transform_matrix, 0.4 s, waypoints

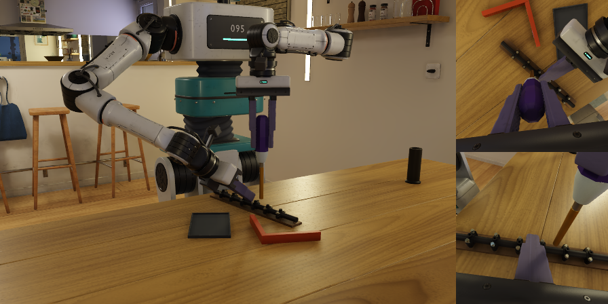R 371 -105 38, -13 79 -60, 99 17 0, 0. L 410 -93 185, 1 0 -100, -50 -87 0, 31. Base. Camera 1261 -707 379, -84 51 -20, 52 86 0
right matrix: -0.106 0.985 -0.134 0.371 0.592 0.171 0.788 -0.105 0.799 0.004 -0.601 0.038; gripper: 0.000
left matrix: 0.866 -0.500 0.007 0.410 -0.500 -0.866 0.000 -0.093 0.006 -0.004 -1.000 0.185; gripper: 0.031
base: 0.000 0.000 0.000

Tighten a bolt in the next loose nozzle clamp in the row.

right matrix: -0.104 0.985 -0.135 0.370 0.604 0.171 0.779 -0.106 0.790 0.000 -0.613 0.031
left matrix: 0.866 -0.500 0.003 0.396 -0.500 -0.866 0.001 -0.102 0.002 -0.002 -1.000 0.181; gripper: 0.000
